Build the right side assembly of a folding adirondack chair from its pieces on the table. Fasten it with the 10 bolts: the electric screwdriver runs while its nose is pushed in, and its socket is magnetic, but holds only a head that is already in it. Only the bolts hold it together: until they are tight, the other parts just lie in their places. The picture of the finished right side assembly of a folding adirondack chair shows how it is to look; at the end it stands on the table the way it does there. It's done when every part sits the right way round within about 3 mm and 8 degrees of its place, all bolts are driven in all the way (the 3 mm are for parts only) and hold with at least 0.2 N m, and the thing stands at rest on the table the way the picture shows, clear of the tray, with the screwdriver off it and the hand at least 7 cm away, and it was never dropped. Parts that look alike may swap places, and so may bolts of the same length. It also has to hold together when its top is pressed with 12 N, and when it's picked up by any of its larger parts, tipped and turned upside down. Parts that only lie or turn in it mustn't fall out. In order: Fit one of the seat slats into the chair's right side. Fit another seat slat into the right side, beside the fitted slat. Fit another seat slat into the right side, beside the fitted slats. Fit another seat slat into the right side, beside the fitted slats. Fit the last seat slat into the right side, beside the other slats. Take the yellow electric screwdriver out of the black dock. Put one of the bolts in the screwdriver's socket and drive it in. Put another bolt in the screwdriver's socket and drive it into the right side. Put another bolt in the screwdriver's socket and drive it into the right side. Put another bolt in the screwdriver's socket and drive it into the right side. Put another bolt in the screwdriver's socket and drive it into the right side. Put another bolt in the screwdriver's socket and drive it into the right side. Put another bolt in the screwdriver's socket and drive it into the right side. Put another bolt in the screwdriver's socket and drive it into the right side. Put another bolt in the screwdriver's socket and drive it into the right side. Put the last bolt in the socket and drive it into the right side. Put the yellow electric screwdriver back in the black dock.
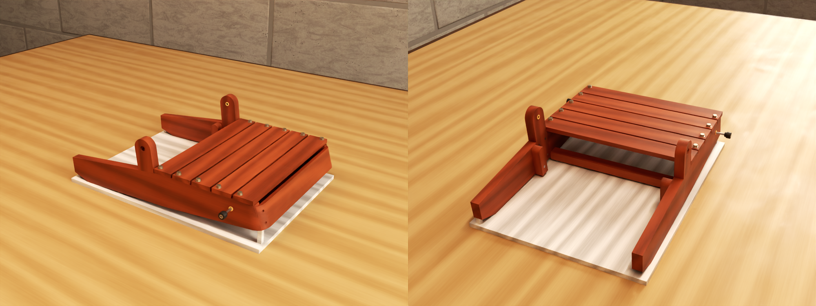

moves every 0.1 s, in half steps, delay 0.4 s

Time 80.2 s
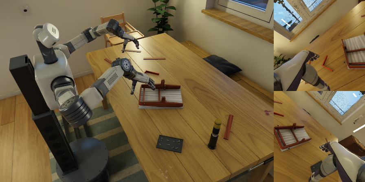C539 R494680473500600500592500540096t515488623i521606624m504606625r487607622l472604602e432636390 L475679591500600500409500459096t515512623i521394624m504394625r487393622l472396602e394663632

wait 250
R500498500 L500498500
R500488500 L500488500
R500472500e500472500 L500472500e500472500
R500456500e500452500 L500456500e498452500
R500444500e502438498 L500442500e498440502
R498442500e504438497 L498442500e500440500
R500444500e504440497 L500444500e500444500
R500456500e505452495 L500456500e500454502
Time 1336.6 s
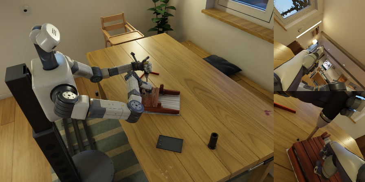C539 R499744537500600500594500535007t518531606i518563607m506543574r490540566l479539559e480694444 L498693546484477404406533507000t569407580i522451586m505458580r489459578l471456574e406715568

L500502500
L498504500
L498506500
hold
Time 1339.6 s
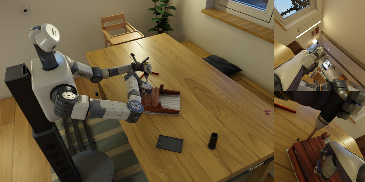C539 R499744537500600500594500535007t518531606i518563607m506543574r490540566l479539559e480694444 L498695545484478404406534508000t569407580i522451586m505458580r489459578l471455574e406715568

hold
hold
hold
hold
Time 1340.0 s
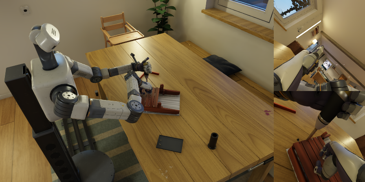C539 R499744537500600500594500535007t518531606i518563607m506543574r490540566l479539559e480694444 L497695545484478404406534508000t569407580i522451586m505458580r489459578l471455574e406715568

hold
hold
L502508502
hold
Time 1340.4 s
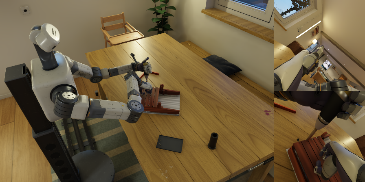C539 R499744537500600500594500535007t518531606i518563607m506543574r490540566l479539559e480694444 L497695546484478404406534508000t569407580i522451586m505458580r489459578l471455574e406715568

L502510502
hold
hold
hold
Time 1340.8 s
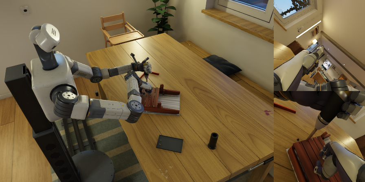C539 R499744537500600500594500535007t518531606i518563607m506543574r490540566l479539559e480694444 L497695546484478404406534508000t569407580i522451586m505458580r489459578l471455574e406715568

hold
hold
hold
hold
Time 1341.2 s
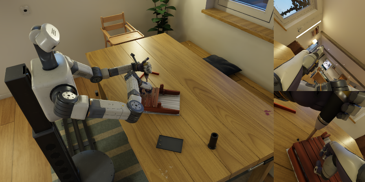C539 R499744537500600500594500535007t518531606i518563607m506543574r490540566l479539559e480694444 L498695546484478404406534508000t569407580i522451586m505458580r489459578l471455574e406715568

hold
L502510502
hold
hold
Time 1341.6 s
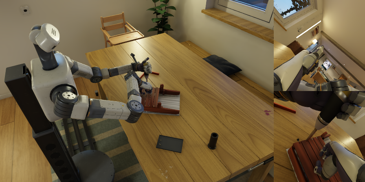C539 R499744537500600500594500535007t518531606i518563607m506543574r490540566l479539559e480694444 L498695546484478404406534508000t569407580i522451586m505458580r489459578l471455574e406715568

hold
hold
hold
hold
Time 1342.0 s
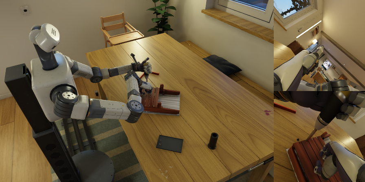C539 R499744537500600500594500535007t518531606i518563607m506543574r490540566l479539559e480694444 L498695546484478404406534508000t569407580i522451586m505458581r489459578l471455574e406715568

hold
L502508502
hold
hold
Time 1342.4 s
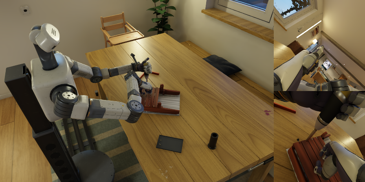C539 R499744537500600500594500535007t518531606i518563607m506543574r490540566l479539559e480694444 L498696545484478404406534508000t569407580i522451586m505458580r489459578l471455574e406715568

L502508502
hold
L500510502
hold
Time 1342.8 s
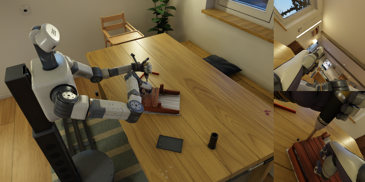C539 R499744537500600500594500535007t518531606i518563607m506543574r490540566l479539559e480694444 L498696545484478404406534508000t569407580i522451586m505458580r489459578l471455574e406715568

L500508502
hold
hold
hold
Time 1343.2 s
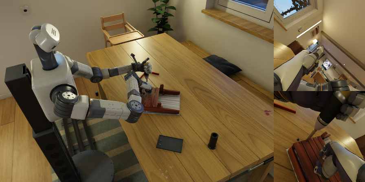C539 R499744537500600500594500535007t518531606i518563607m506543574r490540566l479539559e480694444 L498696545484478404406533508000t569407580i522451586m505458580r489459578l471455574e406715568

hold
hold
hold
hold
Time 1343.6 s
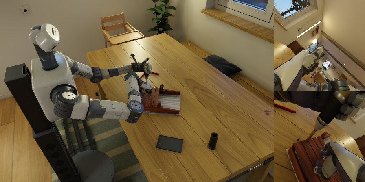C539 R499744537500600500594500535007t518531606i518563607m506543574r490540566l479539559e480694444 L498696546484478404406534508000t569407580i522451586m505458580r489459578l471455574e406715568

hold
hold
hold
hold
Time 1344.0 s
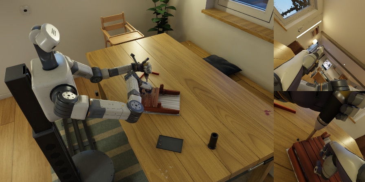C539 R499744537500600500594500535007t518531606i518563607m506543574r490540566l479539559e480694444 L498696546484478404406534508000t569407580i522451586m505458581r489459578l471455574e406716568

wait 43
R502498500 L502504502
R502494500 L502500500
R504486499500502500500 L502490500
R507480495500504500500 L500482502
R513472484502512500500 L500468502
R517468469502518498500e511484482 L498460500e496490513
R527466453504526497500 L497458496
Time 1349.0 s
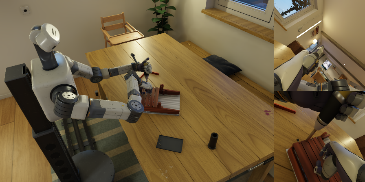C539 R499743537500600500594500535007t518531606i518563607m506543574r490540566l479539559e481694444 L498695545484478404406533508000t569407580i522451586m505458580r489459578l471455574e406715568

R534466439504534497500 L495456497
R542470434504538497500 L491448495
R541472432504538497500 L486438492
R543474432504540497500e510492464 L475424486500502500500
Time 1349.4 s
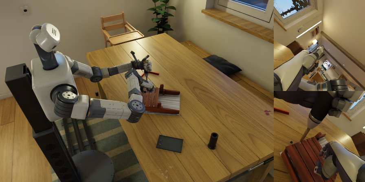C539 R502737533501600501596499527007t518531606i518563607m506543574r490540566l479539559e482692442 L498690546484477404406533507000t569407580i522451586m505458580r489459578l471455574e406715569

R543476430504540497500 L462414478m500500495e476496526
R543478430504540497500 L451408472502504498500
R543482430504540497500 L441412465502504500500
R543488430504540497500 L432426459500506500500
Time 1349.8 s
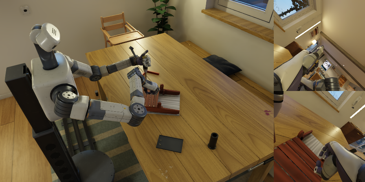C539 R511731520503600504600497501007t518531606i518563607m506543574r490540566l479539559e484691435 L496679545484477404406533508000t569407580i522451586m505458580r489459578l471455574e404714571

R543488432504540497500 L427446452500506500500m500500494
R543488430504540497500e504494473 L423474450500506498500e447516513
R543488432504540497500 L423498450500506498500
R543488432504540497500 L432520457500506500500
